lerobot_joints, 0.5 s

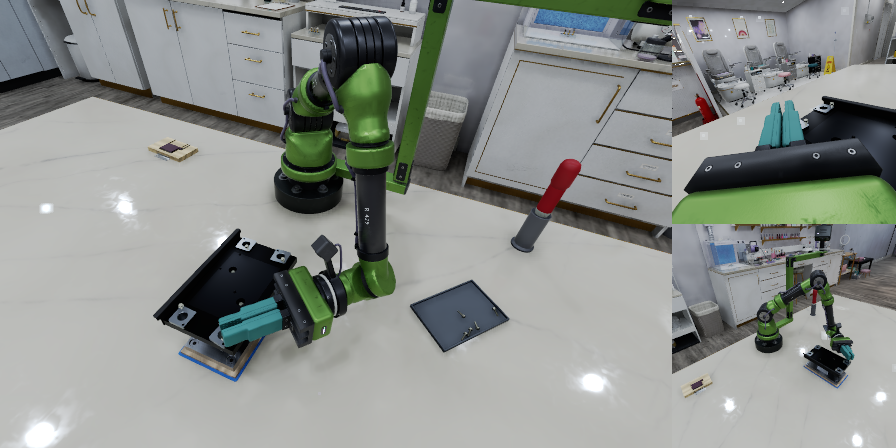R joints -39 50 4 113 -139 114 -56, 445 108 115, 77 -63 6, -63 -77 4, 6. Camera 607 294 500, -70 -25 -67, -38 92 6
{"j1.pos": -38.5, "j2.pos": 50.5, "j3.pos": 3.6, "j4.pos": 113.3, "j5.pos": -138.6, "j6.pos": 113.6, "j7.pos": -55.9, "grip.pos": 6}

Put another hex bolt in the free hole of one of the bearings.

{"j1.pos": -38.3, "j2.pos": 50.6, "j3.pos": 3.6, "j4.pos": 113.1, "j5.pos": -138.6, "j6.pos": 113.2, "j7.pos": -55.9, "grip.pos": 0}
